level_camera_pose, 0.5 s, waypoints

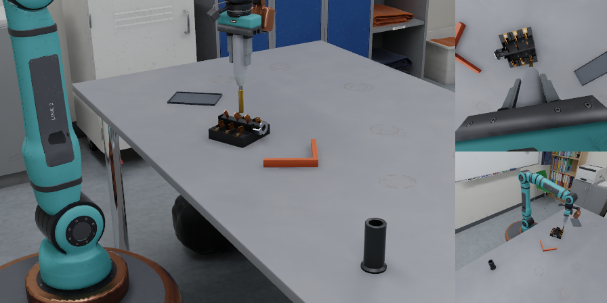R 14 568 1930, -1 100 0, -79 0 62, 37. Base. Camera 764, -1 40 92, 100 3 0
R503642733499600500421500562037 B500500500

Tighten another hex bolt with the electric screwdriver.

R505640735499600500421500562000
